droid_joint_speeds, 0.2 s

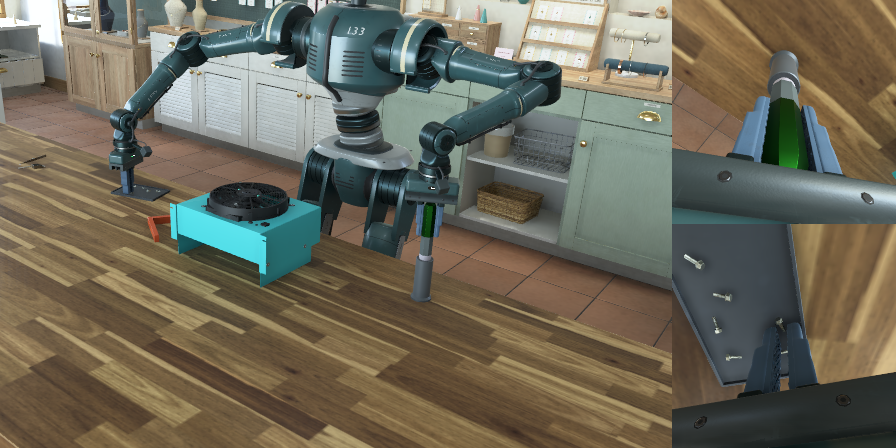R joints 49 73 -89 67 -85 50 -118, 358 -574 19, 0 0 -100, 94 33 0, 8. L joints 34 88 -55 113 -100 72 53, 337 432 169, -1 0 -100, 46 -89 0, 27. Torso joints 474. Base. Camera 1639 1104 770, -75 -53 -38, -59 80 5

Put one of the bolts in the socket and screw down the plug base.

[-0.01, -0.01, 0.00, 0.00, -0.01, -0.02, 0.01, 0.92, 0.00, 0.00, 0.00, 0.00, 0.00, 0.00, 0.00, 1.00, 0.000, 0.000, 0.000, 0.00]
